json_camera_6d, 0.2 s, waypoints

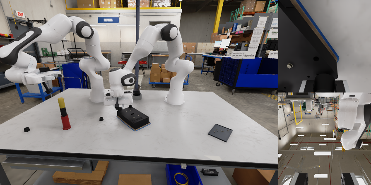R -480 -92 742, 100 3 -6, 6 -34 94, 43. L -142 113 919, 5 92 38, -100 7 -4, 25. Camera 487, 1 -94 -34
{"right": {"position": [-0.480, -0.092, 0.742], "rotation": [-0.010, 0.941, 0.337, 0.063, -0.336, 0.940], "gripper": 0.043}, "left": {"position": [-0.142, 0.113, 0.919], "rotation": [0.068, 0.374, -0.925, -0.997, 0.071, -0.045], "gripper": 0.025}}

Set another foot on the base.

{"right": {"position": [-0.479, -0.092, 0.741], "rotation": [-0.010, 0.944, 0.331, 0.062, -0.329, 0.942], "gripper": 0.043}, "left": {"position": [-0.142, 0.117, 0.920], "rotation": [0.070, 0.374, -0.925, -0.996, 0.069, -0.047], "gripper": 0.000}}
